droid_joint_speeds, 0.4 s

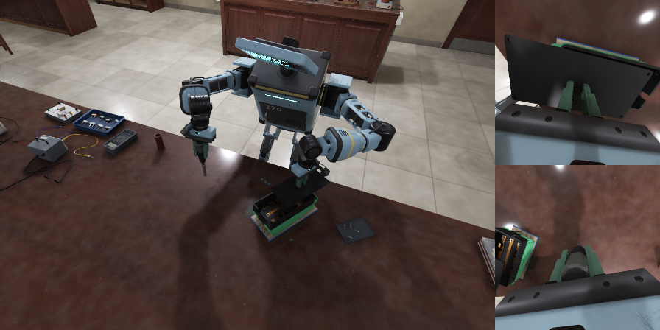R joints 128 26 -77 68 -96 100 -144, 650 -187 304, 20 2 -98, 10 -99 0, 29. L joints 124 42 -89 98 -86 93 112, 532 217 182, 0 0 -100, 83 -55 0, 17. Torso joints 378. Base. Camera 1268 261 1009, -65 -26 -72, -38 92 1

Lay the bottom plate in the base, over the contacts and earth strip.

[0.07, -0.01, 0.02, -0.02, 0.01, 0.04, -0.01, 0.83, 0.13, -0.23, -0.09, -0.32, 0.07, -0.03, -0.10, 1.00, -0.024, 0.000, 0.000, 0.000]
